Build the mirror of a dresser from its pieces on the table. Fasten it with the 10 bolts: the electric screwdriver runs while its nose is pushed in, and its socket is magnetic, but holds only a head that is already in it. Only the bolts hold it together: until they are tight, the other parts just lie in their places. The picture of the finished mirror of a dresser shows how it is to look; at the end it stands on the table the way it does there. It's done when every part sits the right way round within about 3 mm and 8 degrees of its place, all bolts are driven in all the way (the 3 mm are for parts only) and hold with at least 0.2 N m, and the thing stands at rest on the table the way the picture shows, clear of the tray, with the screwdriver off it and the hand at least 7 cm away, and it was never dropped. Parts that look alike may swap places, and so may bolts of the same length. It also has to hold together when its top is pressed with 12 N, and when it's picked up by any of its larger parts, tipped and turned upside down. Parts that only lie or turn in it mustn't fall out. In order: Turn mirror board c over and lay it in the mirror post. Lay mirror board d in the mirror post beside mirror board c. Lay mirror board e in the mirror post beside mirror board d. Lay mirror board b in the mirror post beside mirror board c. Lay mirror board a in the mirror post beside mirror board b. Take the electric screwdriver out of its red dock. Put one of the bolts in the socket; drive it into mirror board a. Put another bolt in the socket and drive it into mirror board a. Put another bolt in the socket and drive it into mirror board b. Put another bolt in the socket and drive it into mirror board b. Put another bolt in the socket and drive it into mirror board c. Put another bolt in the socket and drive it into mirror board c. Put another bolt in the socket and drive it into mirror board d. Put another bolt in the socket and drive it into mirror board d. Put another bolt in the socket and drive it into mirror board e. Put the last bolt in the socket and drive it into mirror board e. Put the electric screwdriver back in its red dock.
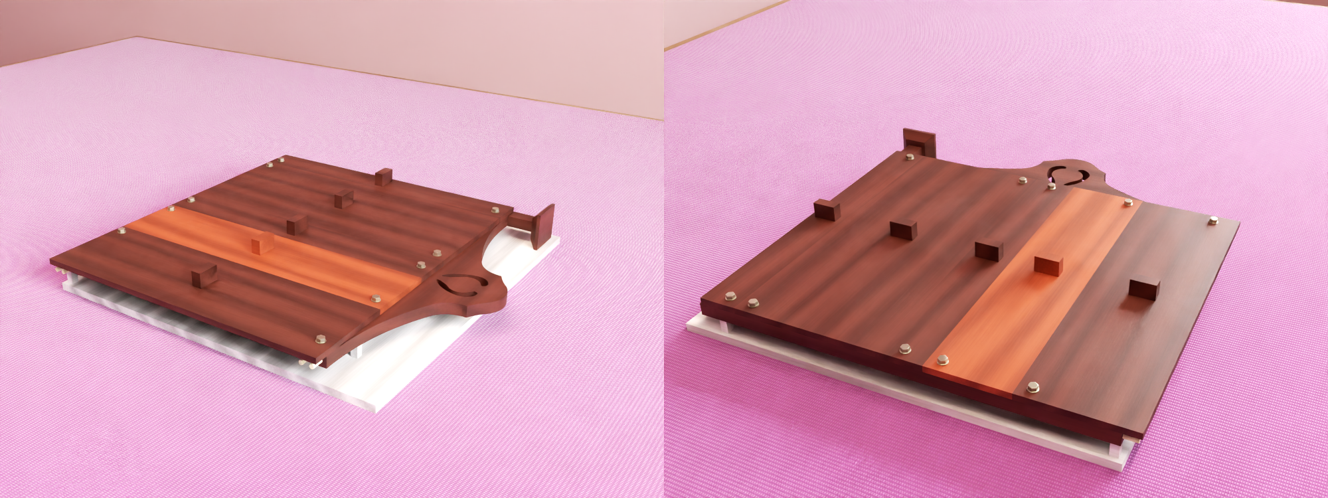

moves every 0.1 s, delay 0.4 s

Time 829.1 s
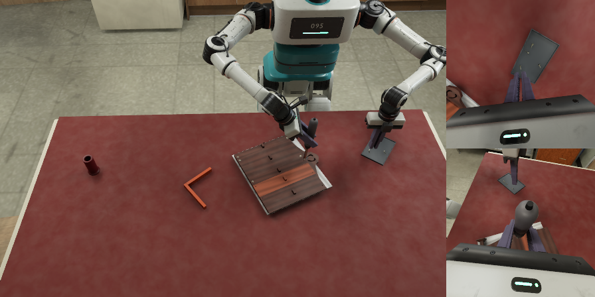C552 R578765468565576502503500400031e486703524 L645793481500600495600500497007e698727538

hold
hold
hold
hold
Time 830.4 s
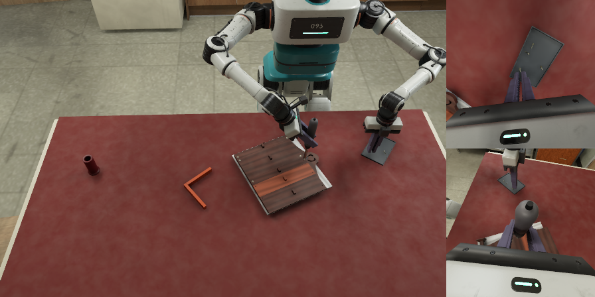C552 R578765468565576502503500400031e486703524 L645799481500600495600500495007e698729538

hold
hold
hold
hold
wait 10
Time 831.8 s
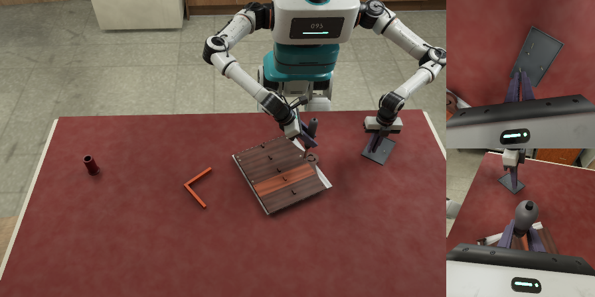C552 R578765468565576502503500400031e486703524 L645799481500600495600500495007e698729538

hold
hold
hold
hold
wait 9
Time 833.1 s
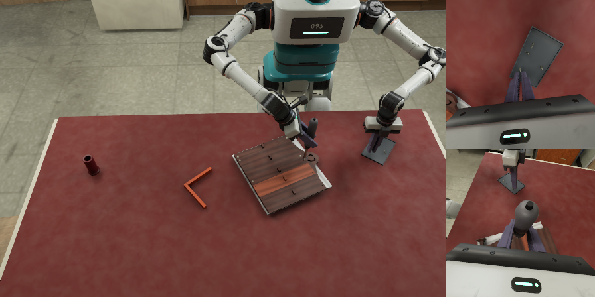C552 R578765468565576502503500400031e486703524 L645799481500600495600500495007e698729538

hold
hold
hold
hold
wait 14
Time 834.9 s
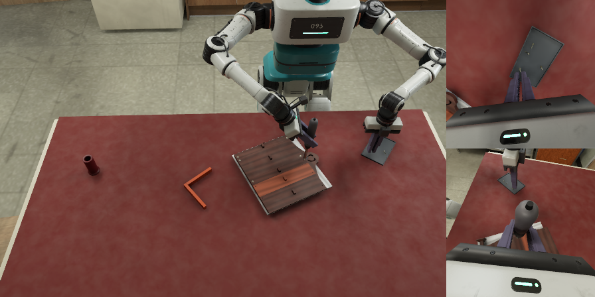C552 R578765468565576502503500400031e486703524 L645799481500600495600500495007e698729538

L500501501
R499501500 L500504501500497500500
R499503500 L500508500500495500500
R500503500 L500509500500496500500
R500502500 L500509500
L500507500
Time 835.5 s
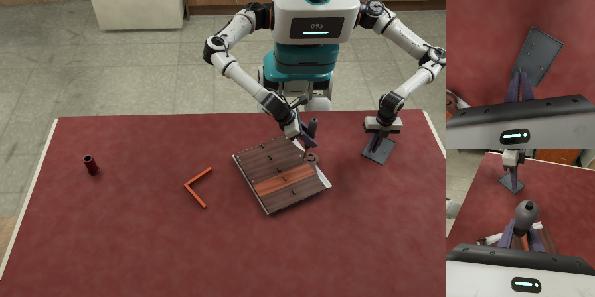C552 R578765468565576502503500400031e486703524 L645799482500600495600500496007e698729538

R500500500 L499504500
R500500500
R500501500 L500501500500500500497
hold
